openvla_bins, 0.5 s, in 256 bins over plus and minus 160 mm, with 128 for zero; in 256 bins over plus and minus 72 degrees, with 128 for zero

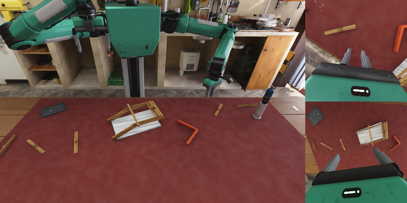R -256 -236 709, -1 80 60, 97 -14 21, 110. L 356 -39 1013, -1 80 60, -84 32 -45, 32. Base. Camera 700, 1 -80 -60

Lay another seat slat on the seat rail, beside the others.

128 128 128 128 128 128 255 189 154 153 128 104 109 73 128 128 128
